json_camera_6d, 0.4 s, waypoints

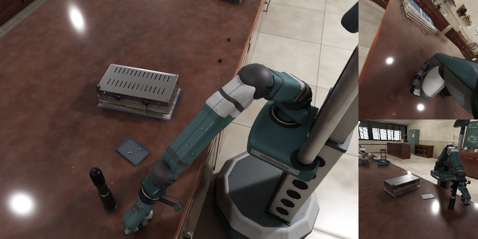R -126 343 932, 1 63 77, -81 46 -37, 5, tips 17 32 106, 18 59 108, 7 44 69. Base. Camera 944, -1 -63 -78
{"arm": {"position": [-0.126, 0.343, 0.932], "rotation": [0.589, 0.623, -0.514, -0.808, 0.461, -0.367], "gripper": 0.005, "thumb": [0.017, 0.032, 0.106], "index": [0.018, 0.059, 0.108], "middle": [0.007, 0.044, 0.069]}, "base": [0.000, 0.000, 0.000]}

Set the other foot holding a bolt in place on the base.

{"arm": {"position": [-0.123, 0.313, 0.926], "rotation": [0.574, 0.632, -0.520, -0.819, 0.450, -0.357], "gripper": 0.003, "thumb": [0.017, 0.032, 0.106], "index": [0.018, 0.058, 0.107], "middle": [0.007, 0.044, 0.070]}, "base": [0.000, 0.000, 0.000]}
